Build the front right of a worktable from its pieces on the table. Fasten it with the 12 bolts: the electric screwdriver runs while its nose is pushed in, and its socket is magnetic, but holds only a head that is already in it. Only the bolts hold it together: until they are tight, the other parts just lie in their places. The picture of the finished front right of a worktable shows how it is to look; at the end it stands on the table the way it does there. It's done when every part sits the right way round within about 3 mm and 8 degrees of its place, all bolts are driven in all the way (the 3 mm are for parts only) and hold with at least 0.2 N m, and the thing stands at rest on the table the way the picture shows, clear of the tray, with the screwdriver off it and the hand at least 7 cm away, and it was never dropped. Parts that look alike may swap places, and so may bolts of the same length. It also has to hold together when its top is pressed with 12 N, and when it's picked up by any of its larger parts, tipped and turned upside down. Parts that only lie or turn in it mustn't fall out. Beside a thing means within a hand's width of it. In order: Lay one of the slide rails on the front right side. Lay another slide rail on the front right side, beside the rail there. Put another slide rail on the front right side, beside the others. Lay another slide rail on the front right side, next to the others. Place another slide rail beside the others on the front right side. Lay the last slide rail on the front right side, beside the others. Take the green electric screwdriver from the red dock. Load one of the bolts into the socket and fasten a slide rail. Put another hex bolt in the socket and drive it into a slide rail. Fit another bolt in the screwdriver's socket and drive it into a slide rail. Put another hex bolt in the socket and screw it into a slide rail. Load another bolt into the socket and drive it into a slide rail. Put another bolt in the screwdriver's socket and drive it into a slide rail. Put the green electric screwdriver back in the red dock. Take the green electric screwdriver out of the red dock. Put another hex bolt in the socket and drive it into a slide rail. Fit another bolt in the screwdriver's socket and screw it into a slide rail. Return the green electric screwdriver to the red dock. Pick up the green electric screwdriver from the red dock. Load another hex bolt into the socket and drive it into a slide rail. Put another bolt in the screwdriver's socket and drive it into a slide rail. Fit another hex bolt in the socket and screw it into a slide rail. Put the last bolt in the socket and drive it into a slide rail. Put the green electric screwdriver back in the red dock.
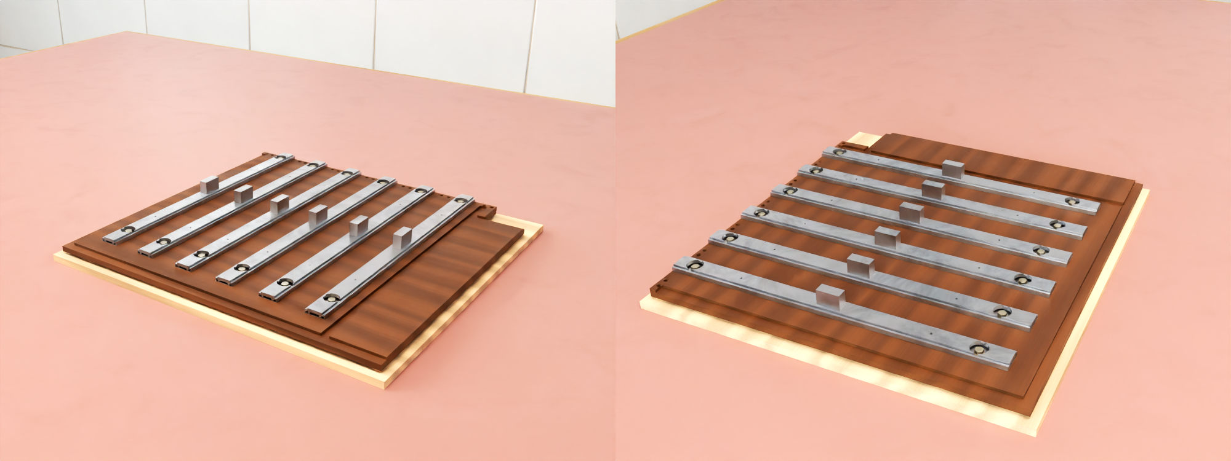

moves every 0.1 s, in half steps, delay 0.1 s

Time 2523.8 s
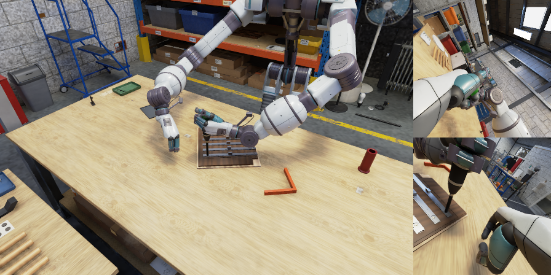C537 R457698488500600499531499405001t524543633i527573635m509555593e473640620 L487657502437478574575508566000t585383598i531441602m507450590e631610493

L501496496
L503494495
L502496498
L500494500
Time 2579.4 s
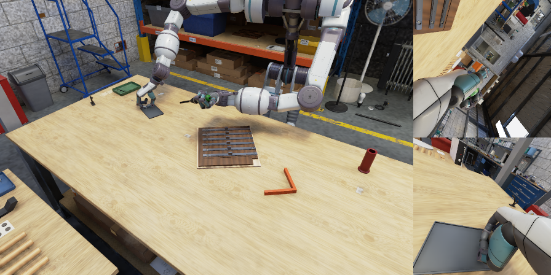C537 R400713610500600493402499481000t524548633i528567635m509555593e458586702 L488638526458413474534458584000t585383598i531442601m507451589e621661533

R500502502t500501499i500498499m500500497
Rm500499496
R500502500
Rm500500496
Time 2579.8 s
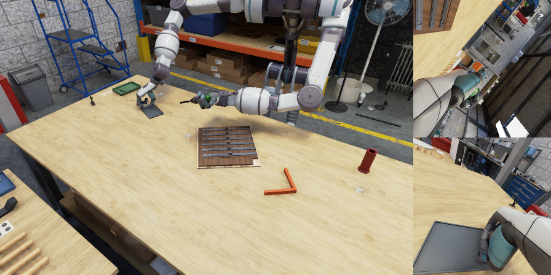C537 R400713610500600493402499481000t524549632i528566634m509554590e458586702 L488638526458413474534458584000t585383598i531442601m507451589e621661533

Rm500500496
R500504500m500500496
Rm500500497
hold
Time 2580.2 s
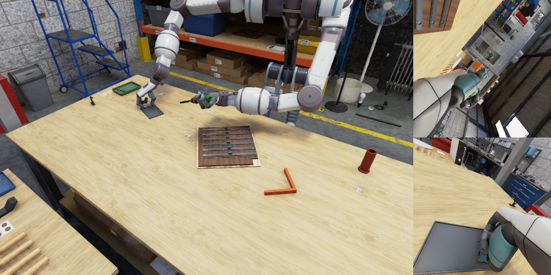C537 R400713610500600493402499481000t524549632i528565634m509554585e458586702 L488638526458413474534458584000t585383598i531442601m507451589e621661533

R500502500
hold
hold
hold
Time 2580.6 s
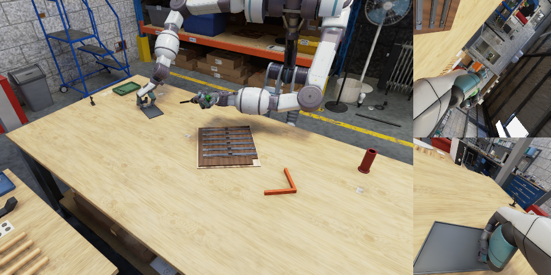C537 R400713610500600493402499481000t524549632i528565634m509554584e458586702 L488638526458413474534458584000t585383598i531442601m507451589e621661533

Rm500500499
hold
Re505510505
Le500500500
R500498500
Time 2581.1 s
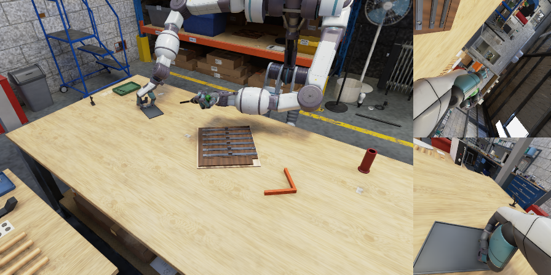C537 R400713609500600493402499481000t524549632i528566634m509554583e458586702 L488638526458413474534458584000t585383598i531442601m507451589e621660533

R504494501i500499500
R502484498
R500482498
R500486500t500502500
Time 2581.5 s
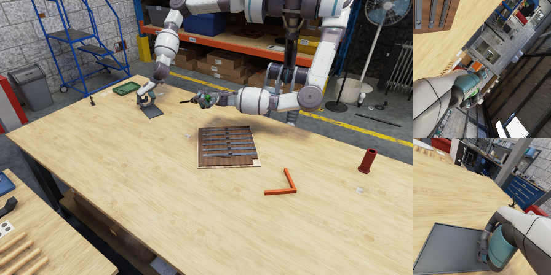C537 R400711609500600493402499481000t524549632i528566635m509554583e458584702 L488638526458413474534458584000t585383598i531442601m507451589e621661533

hold
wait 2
Ri500498499
hold
hold
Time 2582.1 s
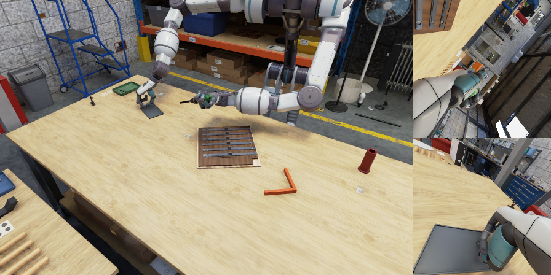C537 R400709609500600493402499481000t524549633i528566635m509554583e458583702 L488638526458413474534458584000t585383598i531442601m507451589e621661533

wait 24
R502498502i500499499m500500501
R504498501t501498500i500503500m500500503
R504498501t500495500i499507500m500500506
Rt500494500i499507500
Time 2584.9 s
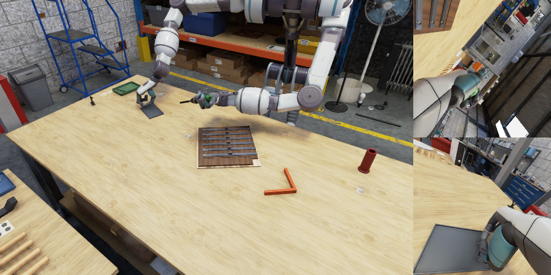C537 R401709610500600493402499481000t524548633i528567635m509554585e458582702 L488638526458413474534458584000t585383598i531442601m507451589e621661533

Ri499505501m499500507
Rm500500503
Rm500500503
hold
hold
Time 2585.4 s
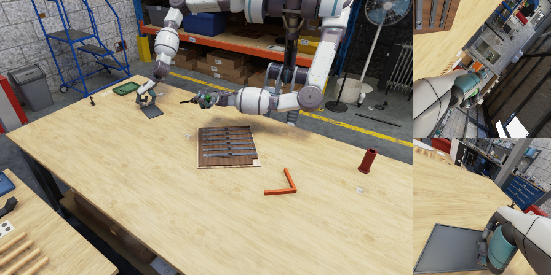C537 R401709610500600493402499481001t524543633i527574636m509554593e458582702 L488638526458413474534458584000t585383598i531442601m507451589e621661533

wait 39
R500500500500496500500
R500502498500492500500
R500504498500490500500
R501504496500490498500
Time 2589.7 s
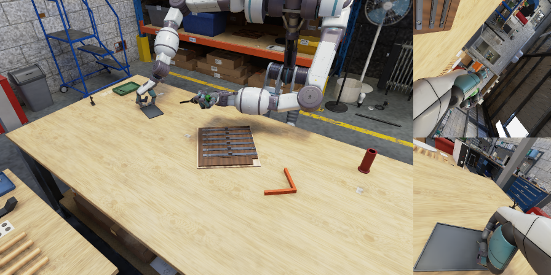C537 R401709609500600493403499478001t524543633i527574636m509554593e458582702 L488638526458413474534458584000t585383598i531442601m507451589e621661533

R501502496500490500500
R501502496500490500500
R502504498500490500500
R500504498500490500500
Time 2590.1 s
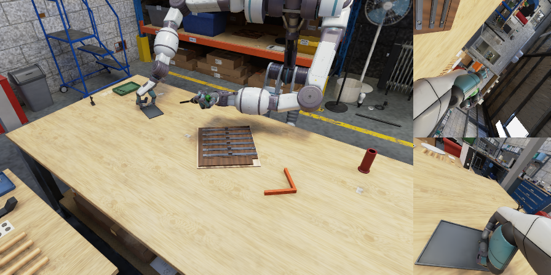C537 R401710609501600493405499470001t524543633i527574636m509554593e458582702 L488638526458413474534458584000t585383598i531442601m507451589e621661533

R502504500500492500500
R502506500500494500500
R500508500
R500510500
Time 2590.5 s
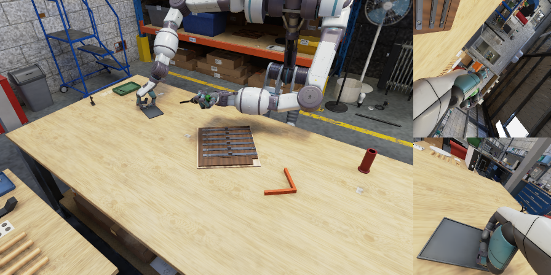C537 R401711608501600494406499465001t524543633i527574636m509554593e458582702 L488638526458413474534458584000t585383598i531442601m507451589e621661533

R500508500
R500508500
hold
R500500500
